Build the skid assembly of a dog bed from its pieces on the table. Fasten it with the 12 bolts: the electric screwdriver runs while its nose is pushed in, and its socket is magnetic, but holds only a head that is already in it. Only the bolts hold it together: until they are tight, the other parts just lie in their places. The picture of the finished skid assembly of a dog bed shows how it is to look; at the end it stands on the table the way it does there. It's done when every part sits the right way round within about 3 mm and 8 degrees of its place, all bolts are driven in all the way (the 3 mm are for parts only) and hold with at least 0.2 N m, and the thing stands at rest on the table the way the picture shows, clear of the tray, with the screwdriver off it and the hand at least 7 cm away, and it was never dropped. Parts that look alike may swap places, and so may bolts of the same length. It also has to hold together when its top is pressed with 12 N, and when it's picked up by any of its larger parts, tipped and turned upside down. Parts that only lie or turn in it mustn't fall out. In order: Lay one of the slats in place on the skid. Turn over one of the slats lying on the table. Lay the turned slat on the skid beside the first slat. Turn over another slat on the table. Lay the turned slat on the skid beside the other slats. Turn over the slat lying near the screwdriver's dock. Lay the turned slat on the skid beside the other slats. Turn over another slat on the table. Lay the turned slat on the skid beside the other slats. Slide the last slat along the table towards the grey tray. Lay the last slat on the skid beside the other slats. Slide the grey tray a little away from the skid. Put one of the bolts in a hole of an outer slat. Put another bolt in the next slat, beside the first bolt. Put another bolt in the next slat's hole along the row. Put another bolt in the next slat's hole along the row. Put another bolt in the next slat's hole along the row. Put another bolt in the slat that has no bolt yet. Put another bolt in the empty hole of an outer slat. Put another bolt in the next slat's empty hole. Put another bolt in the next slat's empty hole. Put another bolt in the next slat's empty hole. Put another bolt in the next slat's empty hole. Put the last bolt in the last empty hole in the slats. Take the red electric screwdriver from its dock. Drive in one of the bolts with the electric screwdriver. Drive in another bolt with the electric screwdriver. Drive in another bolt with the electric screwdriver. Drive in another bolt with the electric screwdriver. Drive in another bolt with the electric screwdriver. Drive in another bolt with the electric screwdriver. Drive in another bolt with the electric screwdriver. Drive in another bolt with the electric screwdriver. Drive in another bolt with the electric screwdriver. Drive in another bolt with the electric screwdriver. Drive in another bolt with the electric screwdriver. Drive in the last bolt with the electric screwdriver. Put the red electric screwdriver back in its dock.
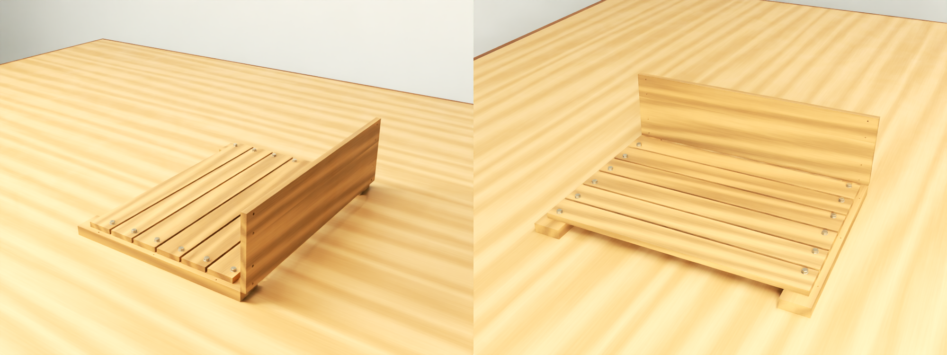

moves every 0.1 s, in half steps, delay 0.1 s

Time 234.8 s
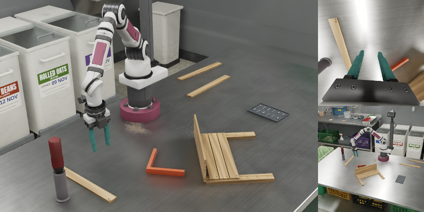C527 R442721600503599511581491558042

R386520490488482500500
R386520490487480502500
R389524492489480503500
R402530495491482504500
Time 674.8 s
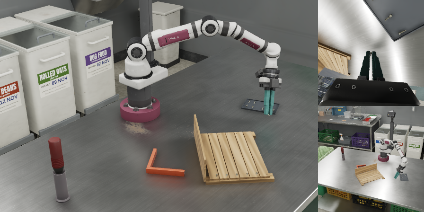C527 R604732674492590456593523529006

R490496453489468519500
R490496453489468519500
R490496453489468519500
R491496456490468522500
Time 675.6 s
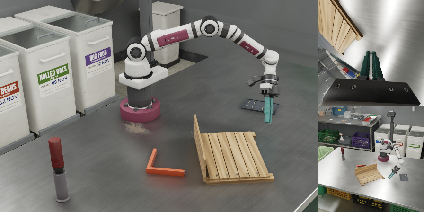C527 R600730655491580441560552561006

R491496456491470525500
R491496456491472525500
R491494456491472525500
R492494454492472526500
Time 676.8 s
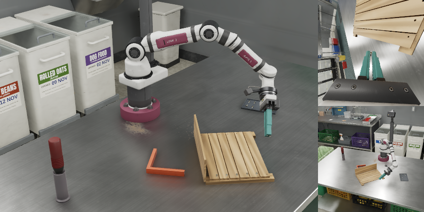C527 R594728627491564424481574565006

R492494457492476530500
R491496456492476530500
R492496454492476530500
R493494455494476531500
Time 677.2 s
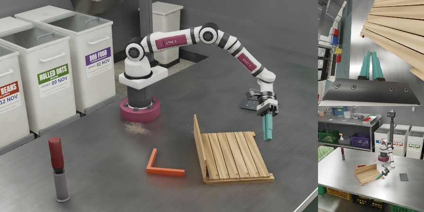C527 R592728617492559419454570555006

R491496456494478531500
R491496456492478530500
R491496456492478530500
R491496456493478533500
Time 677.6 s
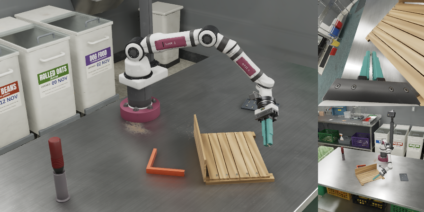C527 R590727608493553416432559543006

R492496454493480533500
R492496454493480533500
R491496456493480533500
R491496456493480533500
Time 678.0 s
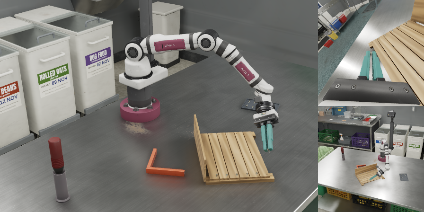C527 R588726598494548412414541529006

R492496454493480533500
R491496456493480533500
R491498456493482533500
R490498457493484533500
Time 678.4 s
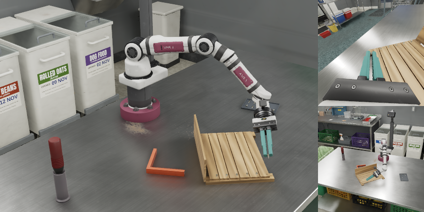C527 R585725588495543410403520514006

R491504458493486528500
R494514462497488521500
R494522469499492513500
R497526477
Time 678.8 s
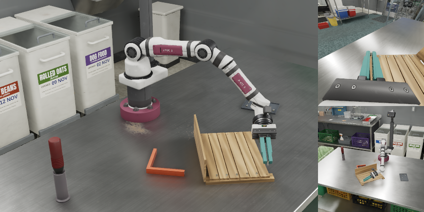C527 R583727580496539408400502505006

R499522486
hold
hold
hold
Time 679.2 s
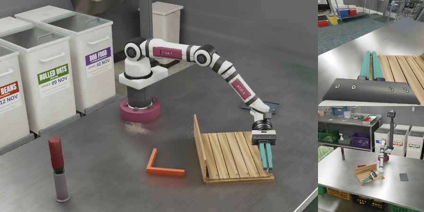C527 R583730577497539408400500504006

hold
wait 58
R500502500501500503500
R500506500
R498508499502500504500
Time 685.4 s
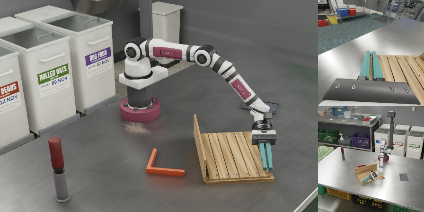C527 R583731577496539408400500504006

R498508499
R500506500502500501500
R500506500
R500504500
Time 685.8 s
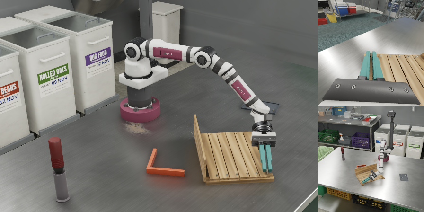C527 R583732577496540409400498504006

R500506500
R500506500
R500506500
hold
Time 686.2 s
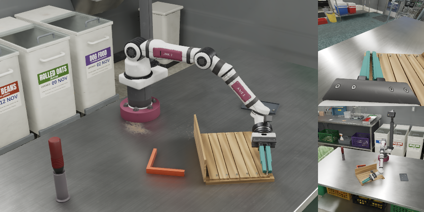C527 R583733577496540409400498504006

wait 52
R500500500500500500514
R500500500500500500504
R499498502
R501484510
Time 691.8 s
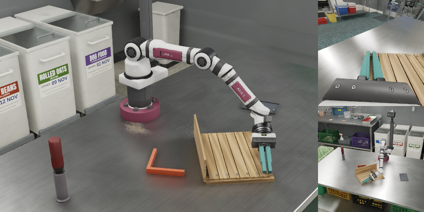C527 R583734577496540409400498504011

R503470523503500499500
R511472550512506495500
R517484579522510490500
R524494599528512486500
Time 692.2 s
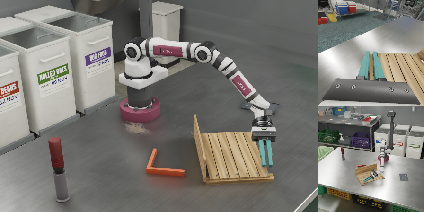C527 R584729582495543410400500505010

R527500607531514486500
R526504609533514486500
R526506609535514487500
R524506608536514486500
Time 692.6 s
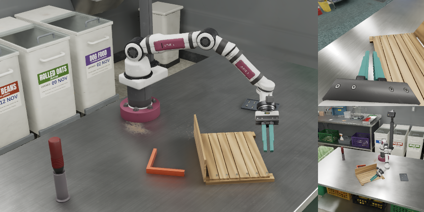C527 R589729604493561421401508515010

R525504606536512486500
R525504606536512486500
R525504606537512487500
R525504606537512487500
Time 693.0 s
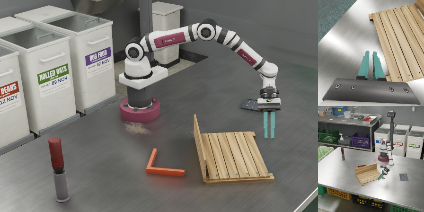C527 R594730627494579439404513526010

R526504604537510487500
R527502603537510487500
R525502602536510488500
R524500603538510489500
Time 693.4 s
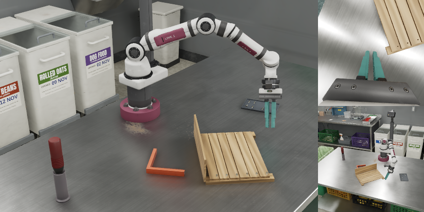C527 R599730646498591458407514535010

R525500602538510489500
R527498603538510489500
R529498604538510489500
R530496602538510489500
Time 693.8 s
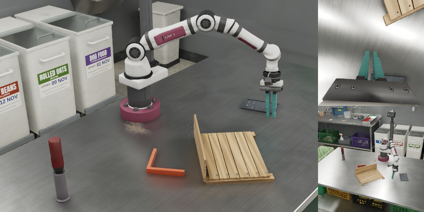C527 R605730670503599485412510546010

R531494600538508489500
R527494591535508490500
R523500577532508493500
R517512551521504496500
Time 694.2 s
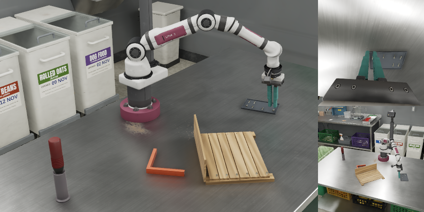C527 R611728690510599509416504554010

R510524524
R504520509
hold
hold
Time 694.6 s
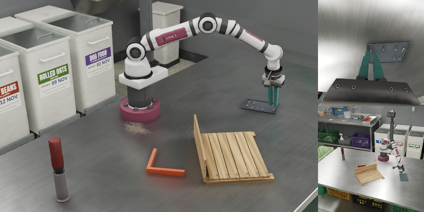C527 R613731697512598517417500555010

hold
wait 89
R503506502
R504512505
R505518507
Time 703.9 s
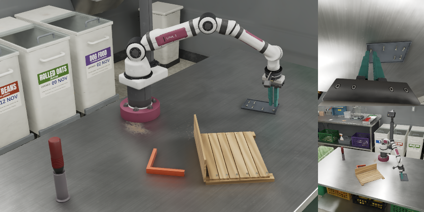C527 R613732697512598518417500555010

R505520507500502500500
R502520508
R498518508
R493512508
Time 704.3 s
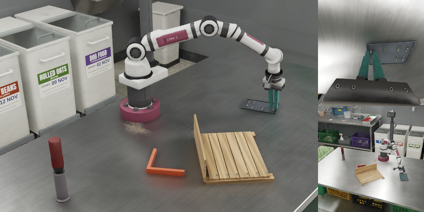C527 R614736699512598517417500556010

R489504507
R489500507
R493500505
R496500502
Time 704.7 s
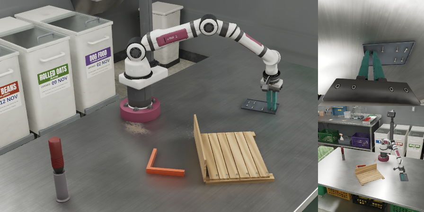C527 R612737701512598517417500556010

hold
hold
hold
hold
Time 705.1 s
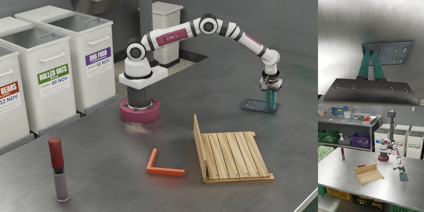C527 R612737701512598517417500556010

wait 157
R500490500
R500474500500498500500
R499468497500490500500
R498472495500480500500
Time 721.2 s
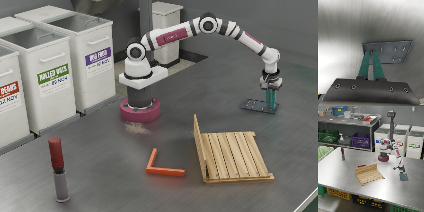C527 R612735701512598517417500556010

R499480493499472502500
R499484493499468502500
R499486493500466500500
R498484492500466500500
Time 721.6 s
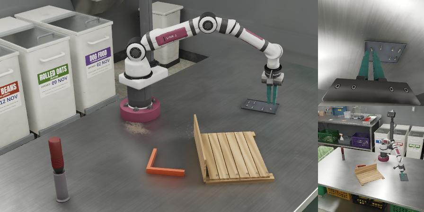C527 R611730700508598519408500540010

R498490492500468500500
R500500496502474501500
R500510500502482501500
R500520504
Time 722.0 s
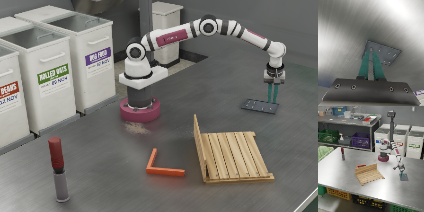C527 R611728698504598521402500518010

R500522504
hold
hold
hold
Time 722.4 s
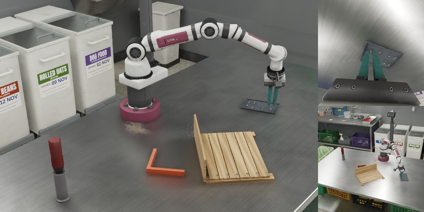C527 R611732699503598521401500514010

hold
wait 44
R499506502500498500500
R501512503
R500518504500496500500
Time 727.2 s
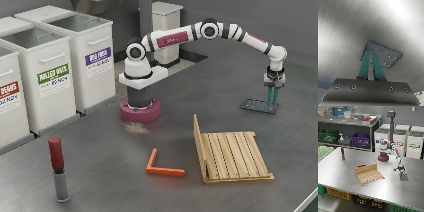C527 R611732699503598521401500514010

R501522507500496500500
R502522505500496500500
R501520503
R501516503
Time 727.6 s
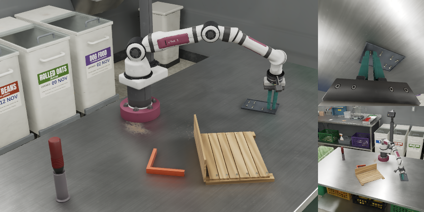C527 R611737700502598521401499511010

R501510503501500498490
R500506500
hold
hold
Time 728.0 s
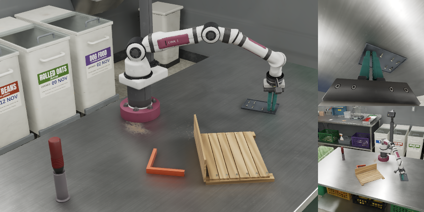C527 R611738700503598522401500511006

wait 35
R500500500
R498484499
R493470496498500503500
R475472483492506509500
R456486473484512516500
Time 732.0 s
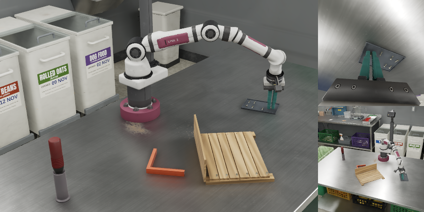C527 R610735700502598521401500511006

R443494463477514521500
R436496459475516525500
R432496457473516524500
R432496454471516523500
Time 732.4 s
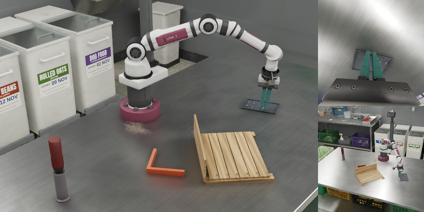C527 R600733693491599508403489521006

R432496454469516522500
R433494455469516522500
R433494455468514521500
R433494455467512518500
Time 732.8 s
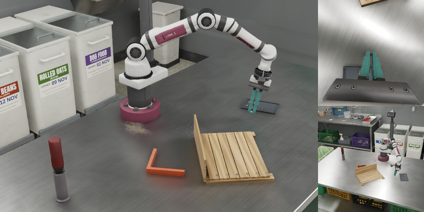C527 R586733684477597490408482535006

R433492455465510517500
R433492453465510517500
R434490454463510516500
R434490454463508516500
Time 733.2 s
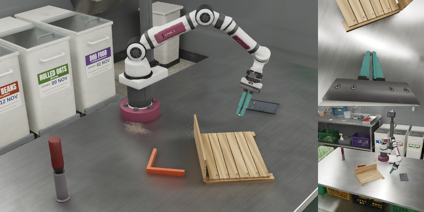C527 R572731674465589471414481547006

R434490454463506516500
R434490454464504514500
R434488454463502513500
R434486454461500512500
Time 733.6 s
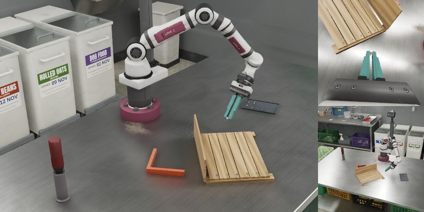C527 R559730664454575452418486555006

R434486454461498512500
R434486454463498513500
R439486454464494512500
R442488456466492511500
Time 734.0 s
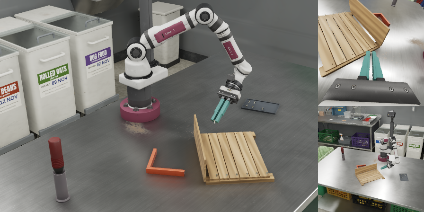C527 R545727654450556434418494557006

R454502460474492509500
R466514467483494506500
R478522478
R487522486
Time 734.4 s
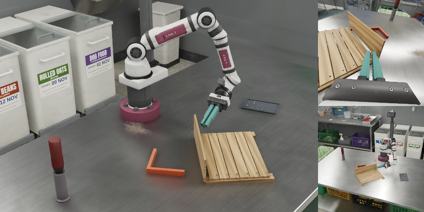C527 R535727645450539422416499554006

R495514493498500499500
hold
hold
hold
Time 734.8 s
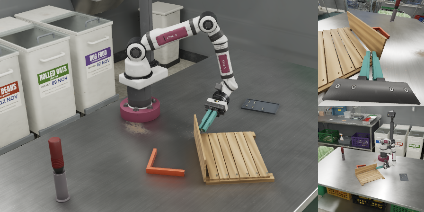C527 R533730643451537421415500553006

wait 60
R499504502499500502500
R499510502496500502500
R500510500
R498510499497500501500
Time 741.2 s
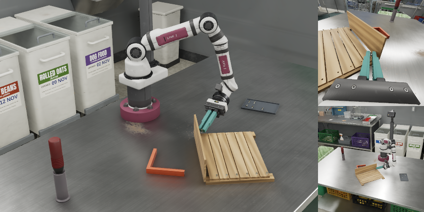C527 R533731644450536421415500553006

R500508500
R500506500
R500506500
R500506500
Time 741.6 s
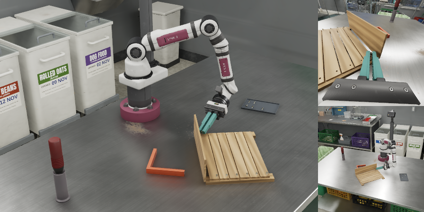C527 R533733644450535421415500553006

R500504500
R500504500
hold
hold
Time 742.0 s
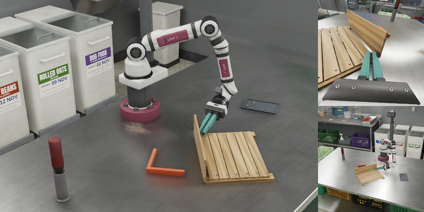C527 R533734644450535421415500553006

hold
hold
hold
hold
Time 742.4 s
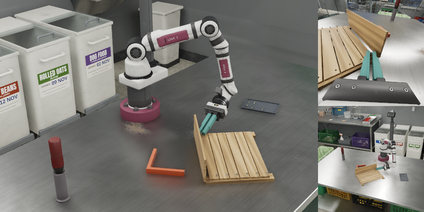C527 R533734644450535421415500553006

hold
hold
hold
hold
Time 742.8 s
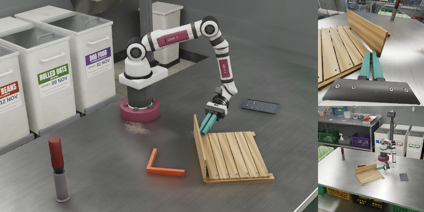C527 R533734644450535421415500553006

hold
hold
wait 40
R500500500500500500515
R500500500500500500504
